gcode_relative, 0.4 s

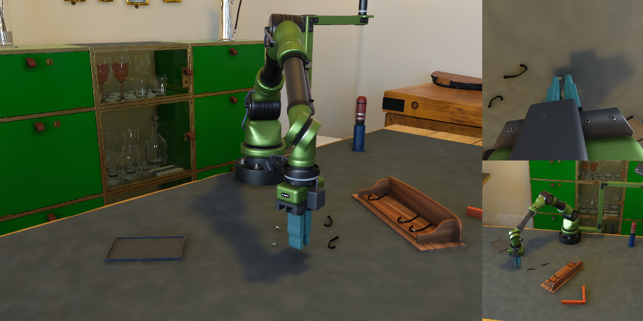R 392 -295 33, 0 0 -100, 10 -99 0, 11. Camera 920 -933 443, -71 65 -29, 68 74 0

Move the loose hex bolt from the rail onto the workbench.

G91 G1 X-3.9 Y-32.2 Z-13.5 A-0.3 B0.2 C-5.1 S8.0
